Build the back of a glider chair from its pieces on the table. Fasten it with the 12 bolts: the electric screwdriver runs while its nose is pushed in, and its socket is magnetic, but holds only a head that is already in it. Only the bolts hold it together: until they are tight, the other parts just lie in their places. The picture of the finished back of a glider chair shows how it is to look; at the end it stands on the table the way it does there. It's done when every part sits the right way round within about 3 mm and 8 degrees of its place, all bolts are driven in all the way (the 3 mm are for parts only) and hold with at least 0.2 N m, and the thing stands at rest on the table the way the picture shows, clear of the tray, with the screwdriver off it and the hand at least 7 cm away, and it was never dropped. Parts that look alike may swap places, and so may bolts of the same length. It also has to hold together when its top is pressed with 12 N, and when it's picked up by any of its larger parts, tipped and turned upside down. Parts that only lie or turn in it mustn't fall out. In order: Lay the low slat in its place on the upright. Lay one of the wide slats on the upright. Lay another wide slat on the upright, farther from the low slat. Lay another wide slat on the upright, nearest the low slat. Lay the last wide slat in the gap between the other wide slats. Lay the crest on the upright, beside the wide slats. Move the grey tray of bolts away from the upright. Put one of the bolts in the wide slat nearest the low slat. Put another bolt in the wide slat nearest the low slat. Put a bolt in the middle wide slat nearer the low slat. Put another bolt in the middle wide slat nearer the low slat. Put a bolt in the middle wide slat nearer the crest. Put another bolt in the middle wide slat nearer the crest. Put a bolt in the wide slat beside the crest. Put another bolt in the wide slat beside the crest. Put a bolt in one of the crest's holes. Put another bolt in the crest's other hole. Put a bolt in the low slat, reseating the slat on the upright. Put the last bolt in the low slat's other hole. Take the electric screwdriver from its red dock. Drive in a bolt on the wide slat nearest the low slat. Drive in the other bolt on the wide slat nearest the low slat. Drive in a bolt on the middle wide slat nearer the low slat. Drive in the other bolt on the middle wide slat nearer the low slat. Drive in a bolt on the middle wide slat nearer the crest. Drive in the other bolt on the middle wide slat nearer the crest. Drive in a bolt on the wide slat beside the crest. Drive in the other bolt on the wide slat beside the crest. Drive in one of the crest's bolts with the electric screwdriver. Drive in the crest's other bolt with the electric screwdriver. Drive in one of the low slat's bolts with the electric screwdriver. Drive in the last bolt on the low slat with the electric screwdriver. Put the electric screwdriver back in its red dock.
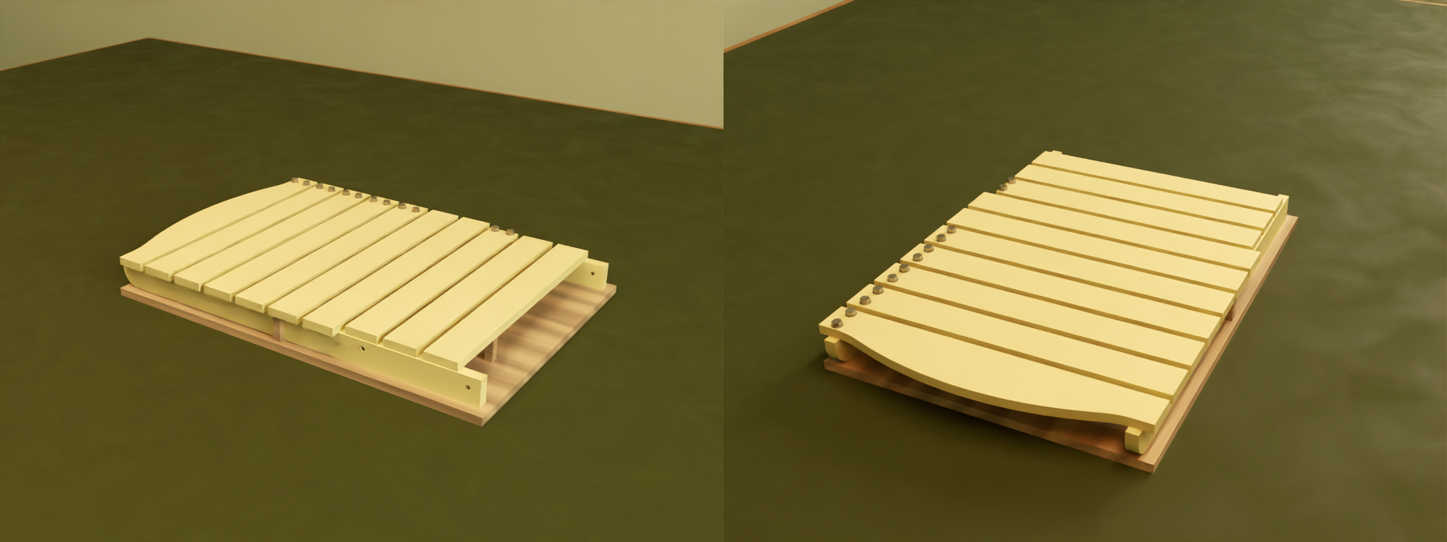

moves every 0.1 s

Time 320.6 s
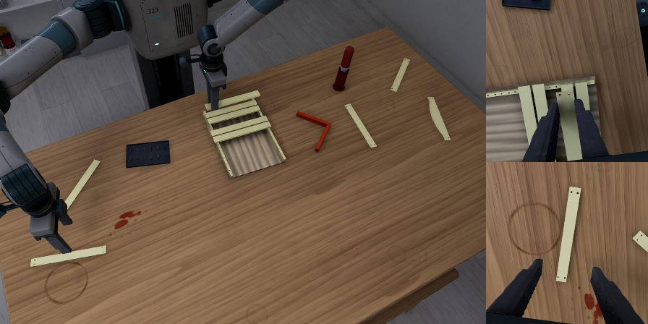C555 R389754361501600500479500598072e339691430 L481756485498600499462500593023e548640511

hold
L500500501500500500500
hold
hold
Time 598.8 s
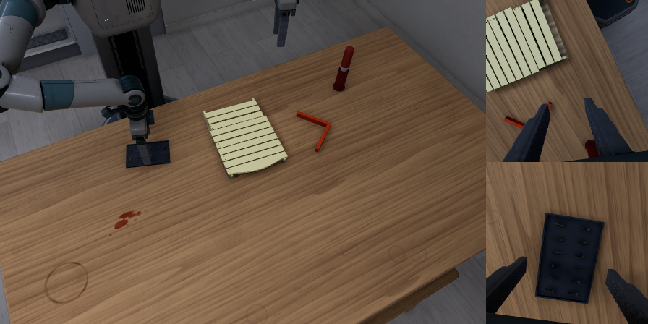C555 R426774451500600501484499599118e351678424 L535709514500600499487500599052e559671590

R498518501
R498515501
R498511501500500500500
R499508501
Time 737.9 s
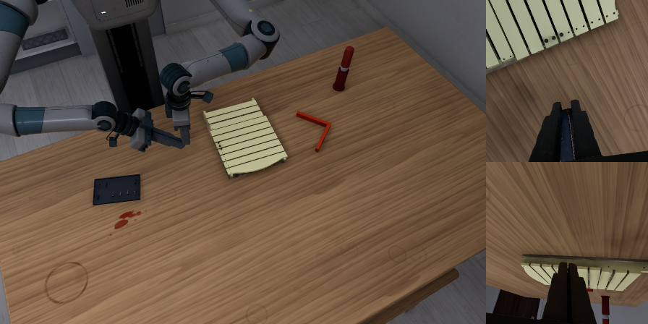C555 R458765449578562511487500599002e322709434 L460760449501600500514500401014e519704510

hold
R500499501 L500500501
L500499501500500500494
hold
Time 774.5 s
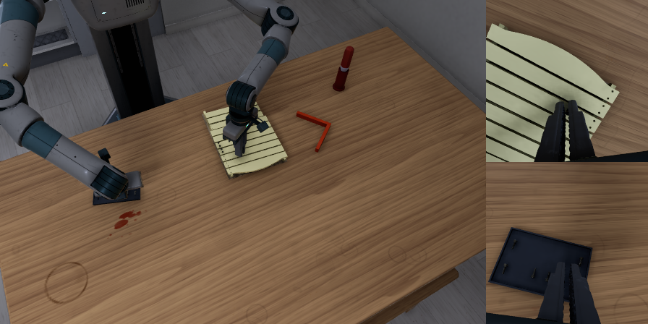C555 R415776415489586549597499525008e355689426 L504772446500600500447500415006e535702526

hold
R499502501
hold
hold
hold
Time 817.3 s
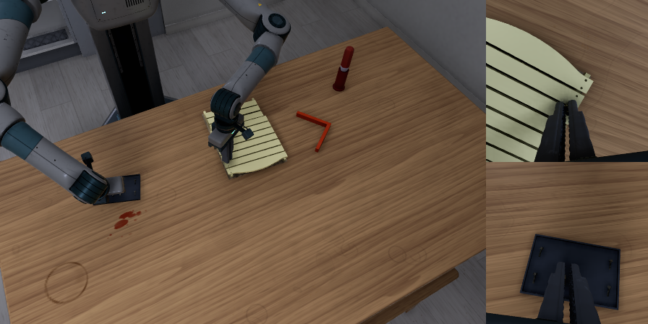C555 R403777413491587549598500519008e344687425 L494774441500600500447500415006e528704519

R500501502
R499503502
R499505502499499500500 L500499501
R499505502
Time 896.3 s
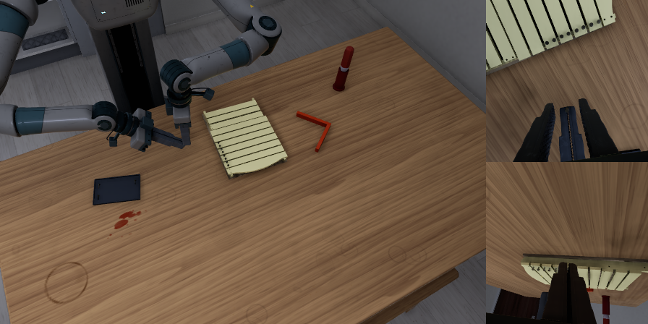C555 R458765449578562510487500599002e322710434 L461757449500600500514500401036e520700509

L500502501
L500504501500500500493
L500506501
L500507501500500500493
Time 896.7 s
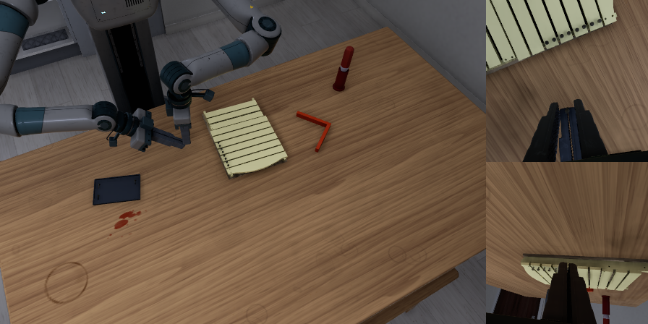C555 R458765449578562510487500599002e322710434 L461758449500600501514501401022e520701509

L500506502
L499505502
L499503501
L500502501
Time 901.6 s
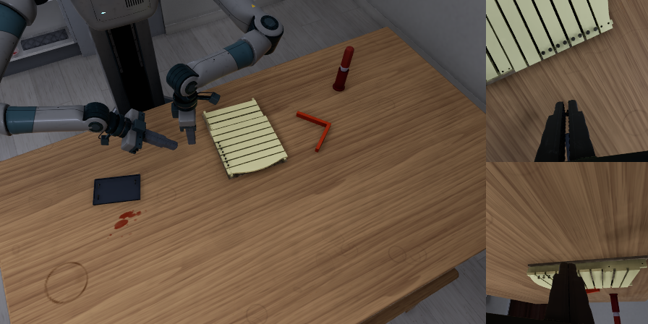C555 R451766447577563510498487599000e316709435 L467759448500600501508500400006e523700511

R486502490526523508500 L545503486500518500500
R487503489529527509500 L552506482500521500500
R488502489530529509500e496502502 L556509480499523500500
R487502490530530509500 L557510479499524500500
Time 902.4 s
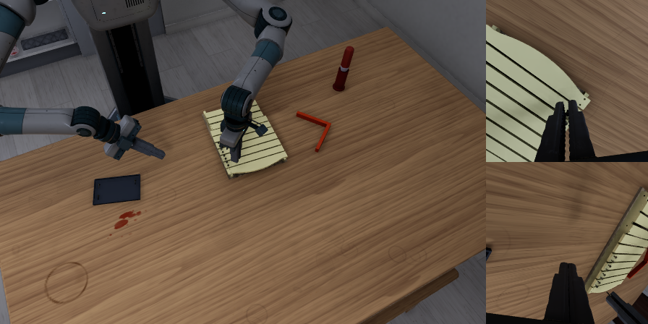C555 R441767439569572509561436546000e310711438 L503766435500600501457501410006e529696516

R487503489528532509500e498500501 L525512492499512499500
R487502488527533509500 L515511496
R486502488527533509500 L507509498499503499500
R486502489526533509500 L502507500
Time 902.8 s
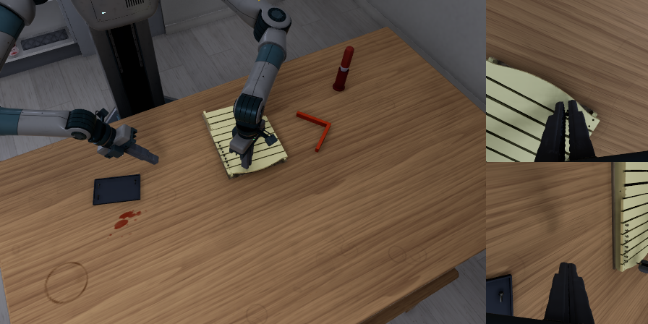C555 R436769434564577508577436495000e309711438 L510770432500600501448501415006e528697515

R486502489526533509500 L501504501
R486502489525534509500 L500502501
R486502490524535508500e499499500
R486502490524535508500
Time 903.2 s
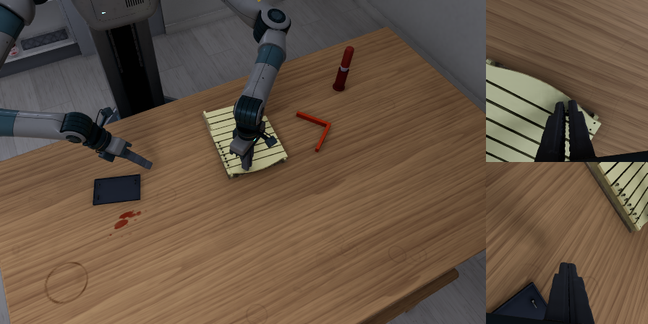C555 R431770430559581507570454445000e308711439 L510772432501600500447501415006e528698515

R486502489523535508500
R486503489522535508500
R486504489521534508500
R488506490519530507500
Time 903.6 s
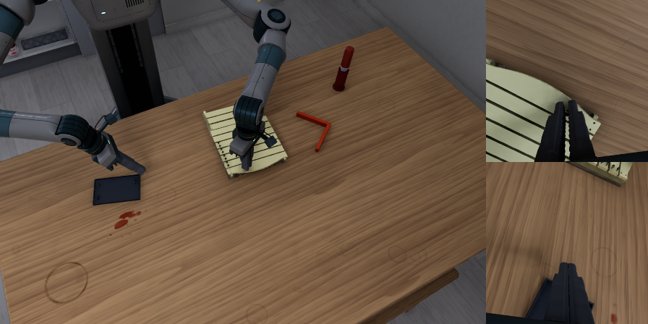C555 R426771426553584506541481411000e307711439 L510772432501600500447501415006e528698515

R491508492516526506500
R493511495511519505500
R495511497507513503500
R497510499504507502500e503502500
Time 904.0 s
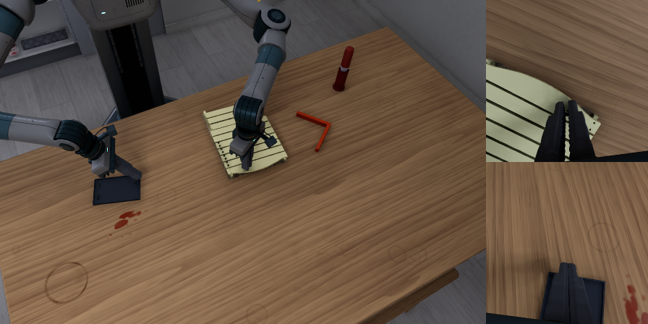C555 R423775423550586506516498401000e307713440 L510772432501600500447501415006e528698515

R499507499
R500504500
hold
hold
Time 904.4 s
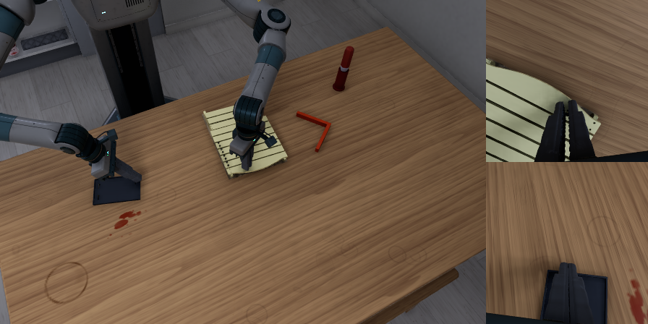C555 R423777423549587507513500401000e307713440 L510772432501600500447501415006e528698515

hold
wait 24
L497499501
L486500500
L474501498
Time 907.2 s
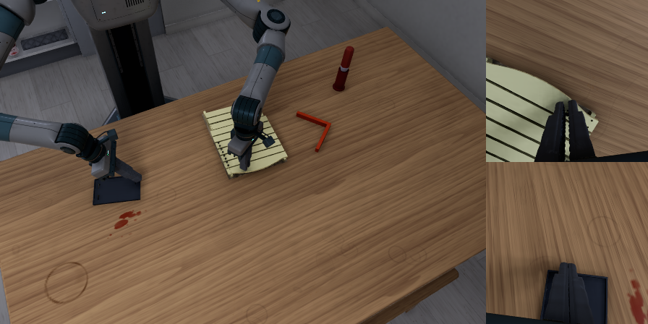C555 R423777423549587507514500401000e307713440 L507772432501600500447501415006e527698515

L470501497
L473501498
L481501499
L490500500
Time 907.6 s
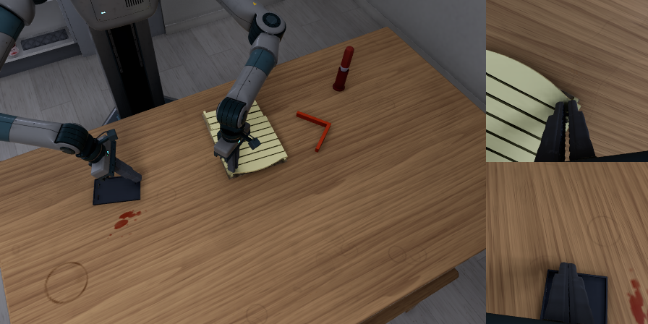C555 R423777423549587507514500401000e307713440 L498772431501600500447501415006e524699512

L496500501500500501500
hold
L499500501
hold
L501500501
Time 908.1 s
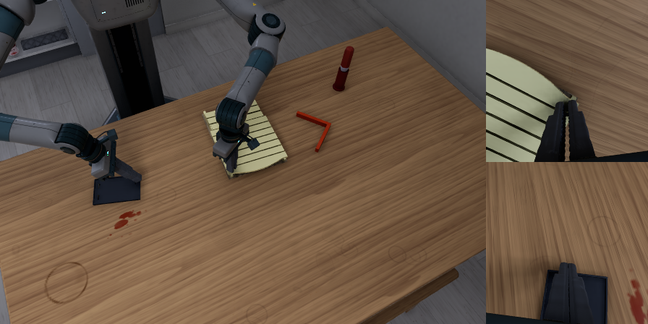C555 R423777423549587507514500401000e307713440 L498773430500600500447500415006e524699512

hold
hold
L500500502
hold
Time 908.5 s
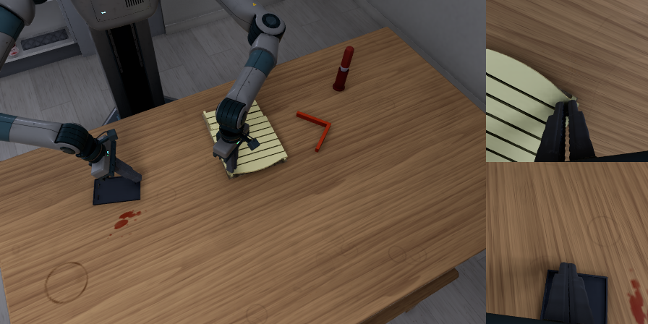C555 R423777423549587507514500401000e307713440 L498773431500600500447500415006e524699512

hold
L500500501
hold
L500500501
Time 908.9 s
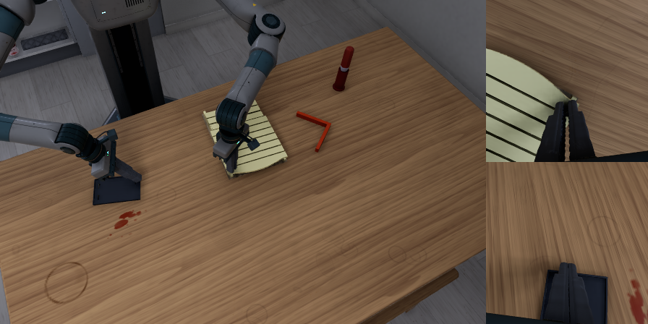C555 R423777423549587507514500401000e307713440 L498773431500600500447500415006e524700512

L500500501
L500500501
L500500501
L500500501
hold
L500500501
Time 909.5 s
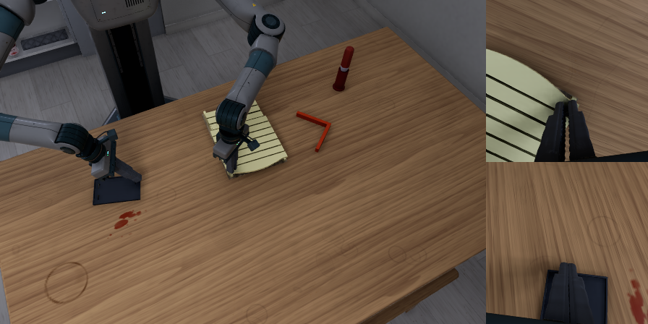C555 R423777423549587507514500401000e307713440 L498774431500600500447500415006e523700512

L500500501
L500501501
hold
hold
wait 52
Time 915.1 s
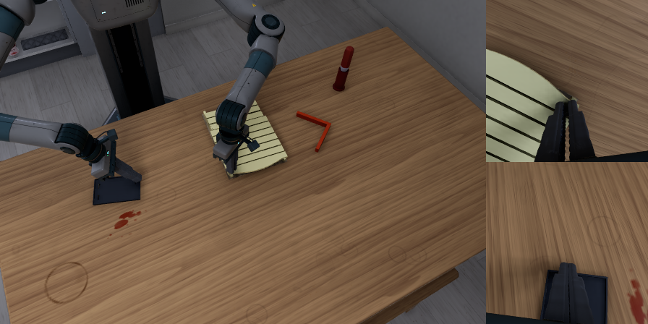C555 R423777423549587507514500401000e307713440 L498774430500600500447500415006e523700512

L500499501500500500506
R500500501
R501502502
R501504502500499500500
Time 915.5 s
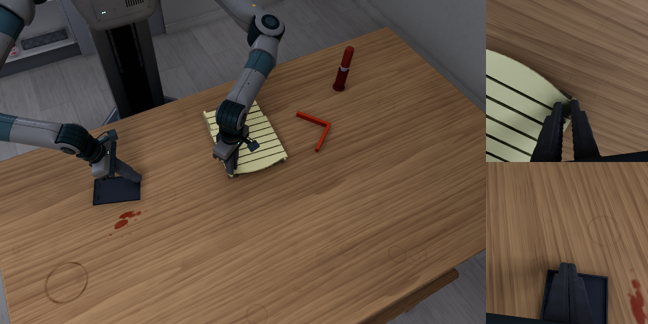C555 R423778423549587507514500401000e307713440 L498774430500600500447501415012e523700512

R501505502
R501504501 L500498501
R501503501 L500496501
R501502501 L500493502
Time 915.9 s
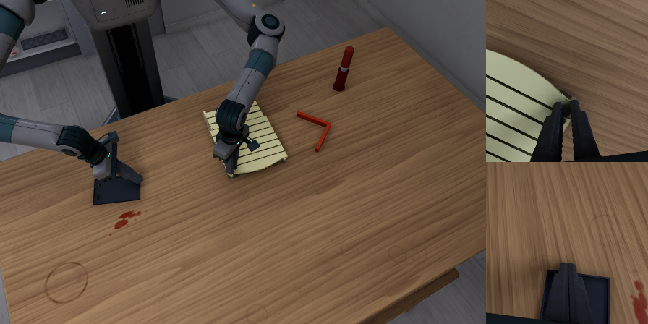C555 R423780423549587507514500401000e308714440 L498774430500600500447500415012e523700512

L499489502
R499500501 L494485504500497500500
R497499501 L488483507500494500524
L479481512500489500500
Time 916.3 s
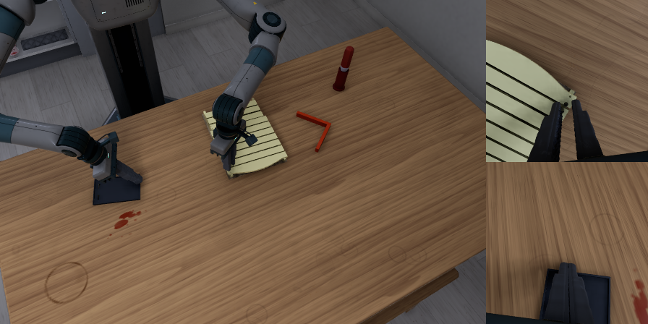C555 R423780423549587507514500401000e307714440 L495769432500600500451500413032e524698512

R497498501 L471479516500484500500
R497498501 L461476521500479500500
R496499501 L454475525500475500500
R496499501 L449476527500473500500
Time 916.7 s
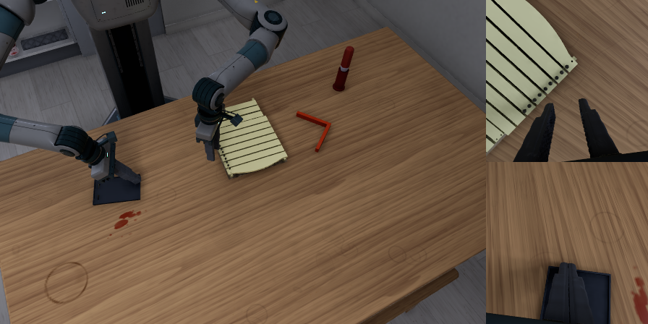C555 R422780423549587507514500401000e306714441 L481761439501600499476500403036e525697512

R496499500 L449478527501472501500
L454483525501475501500
L461489522501478501500
R500499501 L471496518501484501500
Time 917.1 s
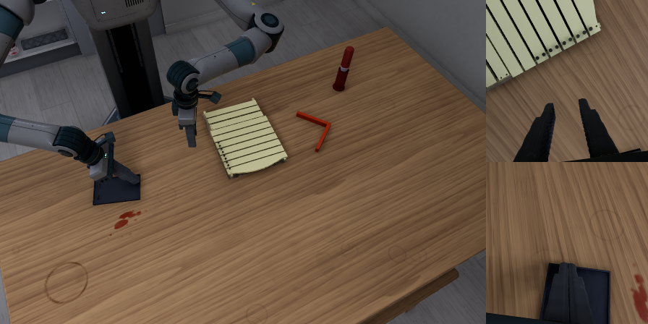C555 R421780423549587507514500401000e306714441 L465755447501600500506499400036e522698510

L480501513501489501500
R500498502 L489503508501494500500
R500496502 L495504504
R500495501499499500500 L499503502500499500500
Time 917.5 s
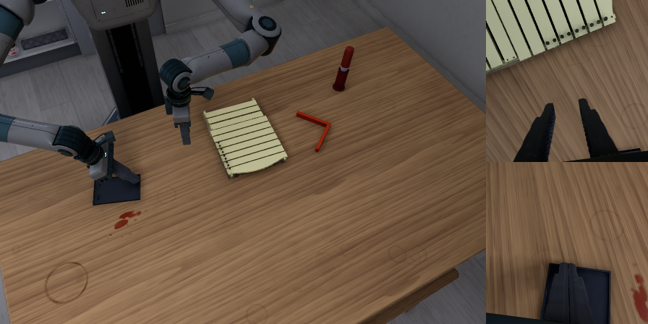C555 R421779423549587507514500401000e305714441 L461757449501600500514500401036e520700509

R501493500498498500509
R501493501496494500500
R501492501493490500500
R500493501488484500500
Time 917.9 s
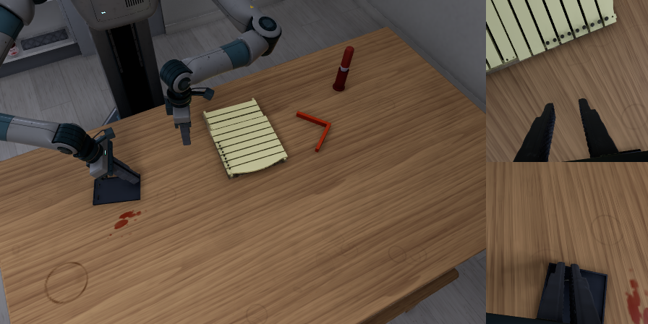C555 R421777422549587506523494403008e306713440 L461757449500600500514500401036e520700509

R500494500484478501500
R500496500481472501500
R500497500478468501500e504492495
R500498500477466502500
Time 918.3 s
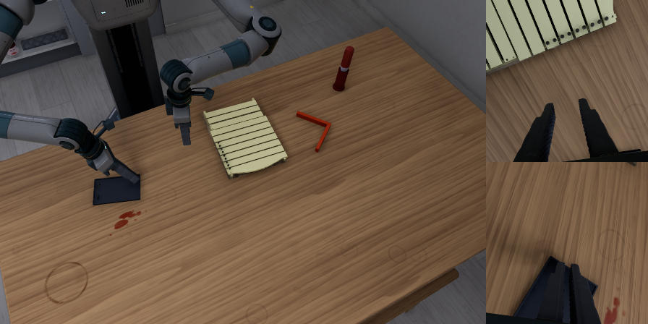C555 R421776422547589501555473421008e306710439 L461757449500600500514500401036e520701509

R500498500476465502500
R500498501477464503500
R500498500477464504500
R500499501477464504500e506491494
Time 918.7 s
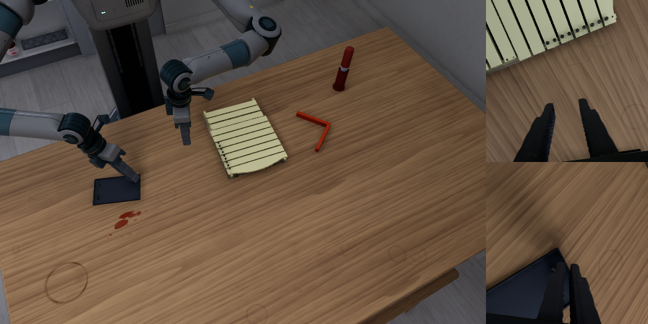C555 R420776422544590496583458463008e307708438 L461757449500600500514500401036e520700509

R500499500477464505500
R499499500478464505500
R499498500478464506500
R499499500479464507500
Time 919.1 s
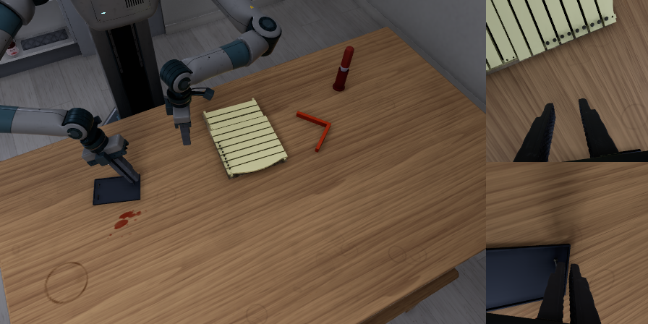C555 R420776421541591489591461515008e308704436 L461757449500600500514500401036e520701509

R500498500479464507500e508489494
R499499501479464508500
R499498500479464509500
R499499500480464510500
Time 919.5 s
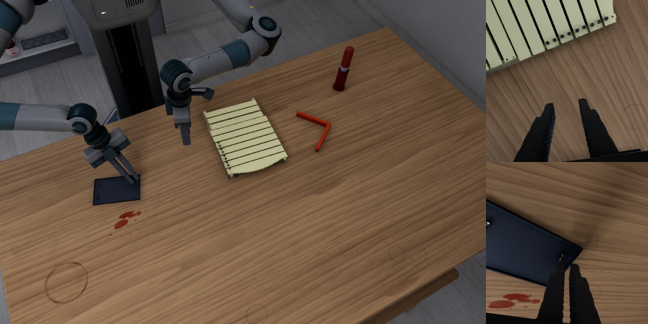C555 R420776421538591483576480561008e310701434 L461757449500600500514500401036e520701509

R500499500481463510500
R500500501481463510500e510487493
R500499500481463511500
R500499500481464512500
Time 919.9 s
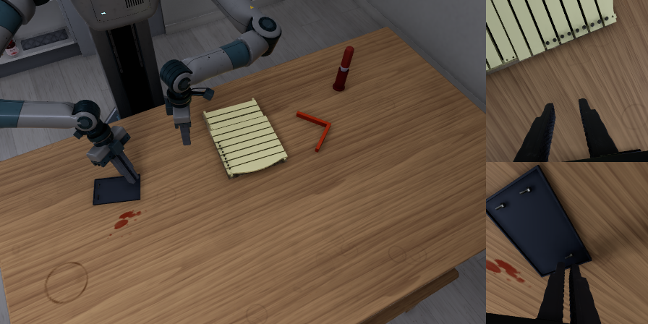C555 R420776421534591478541506591008e313696432 L461757449500600500514500401036e520701509

R500499500482464513500
R499499501482464513500
R499499500483463514500e514484494
R499499500483463514500
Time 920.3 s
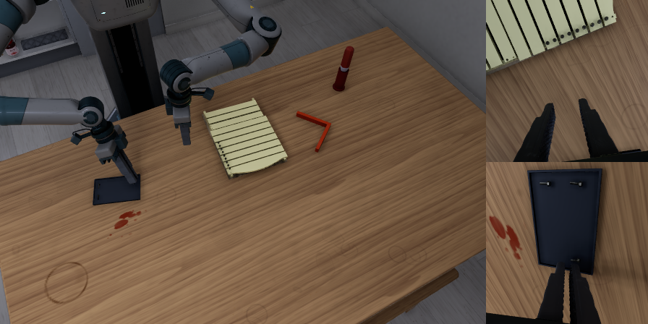C555 R419776420531591473494530595008e317692430 L461757449500600500514500401036e520701509

R500499500483464515500
R499500501484464515500e517484493
R500499500484464516500
R500499500485464517500
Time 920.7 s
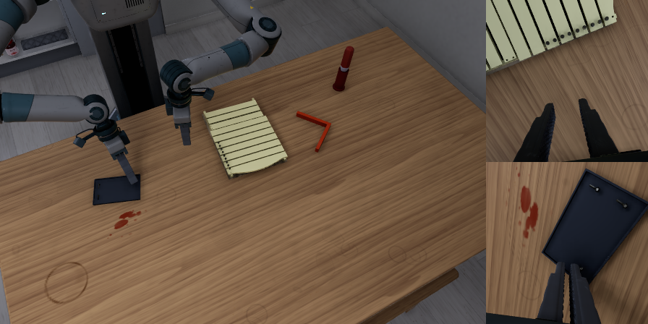C555 R419776420527590467448543574008e323686427 L461757449500600500514500401036e520701509

R500498500485464518500
R500499500485464518500e523480495
R499500500486465518500
R499500501486465519500
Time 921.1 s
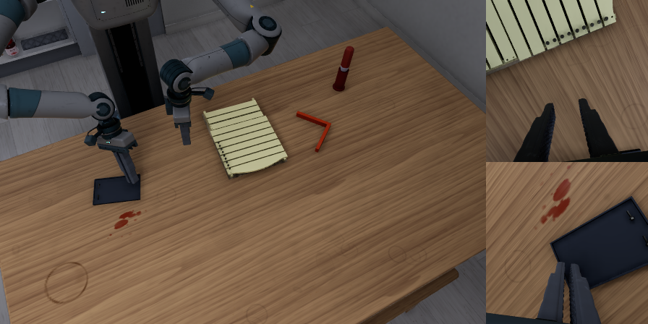C555 R419776420523589462414537535008e330679426 L461757449500600500514500401036e520700509

R498501500487465520500
R498501500487466520500
R499500499488467520500e520490498
R499500500489471518500 Le499504499
